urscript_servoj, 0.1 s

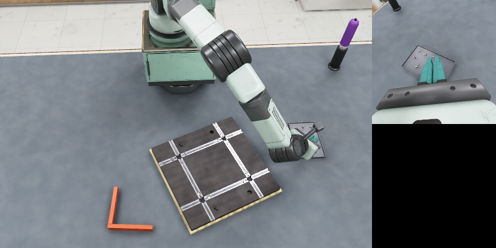R joints -19 77 24 75 40 49 47, 359 420 55, -49 64 -59, 79 61 0, 6. Camera 1001 -31 1071, -58 3 -81, 5 100 0
servoj([-0.3273, 1.3423, 0.4239, 1.3127, 0.6989, 0.8494, 0.8239])
rq_move(240)

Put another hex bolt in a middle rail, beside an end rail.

servoj([-0.2704, 1.2061, 0.3890, 1.5230, 0.7058, 0.7225, 0.8040])
rq_move(237)
